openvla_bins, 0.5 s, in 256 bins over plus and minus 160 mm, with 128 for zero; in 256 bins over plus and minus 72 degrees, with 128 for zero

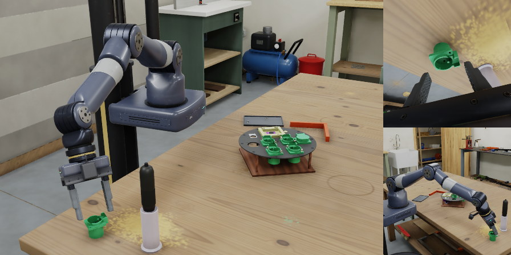R -227 195 1090, 23 97 -1, 87 -20 44, 62. Base. Camera 652, -2 -93 -38

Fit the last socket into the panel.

128 136 131 127 128 127 145 128 128 128
